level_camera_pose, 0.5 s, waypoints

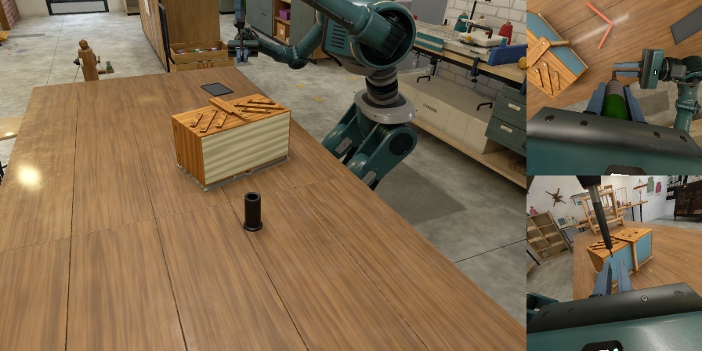R -73 376 1371, 1 12 -99, -100 0 -1, 11. L -75 228 1361, 0 100 0, 24 0 97, 31. Base. Camera 1373, 0 53 85, 100 0 0
R482594593501512401400500499011 L481557590500600500524500597031 B500500500

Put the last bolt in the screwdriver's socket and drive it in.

R482593605501513401400500499011 L470558556500600500524500597001
